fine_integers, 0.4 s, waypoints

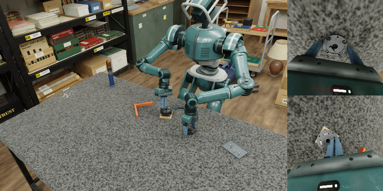R 481 -33 838, 31 14 -94, 91 -32 25, 4. L 515 178 779, 0 0 -100, -100 0 0, 84. Base. Camera 1412 636 1671, -63 -56 -54, -63 78 -7
48073,-3304,83796,24373,17932,5207,420,51522,17831,77886,22210,-22173,-48,8356,0,0,0

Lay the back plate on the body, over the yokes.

48011,-3375,83630,24967,18213,4628,0,51520,17831,77686,22213,-22182,72,3834,18,-46,0
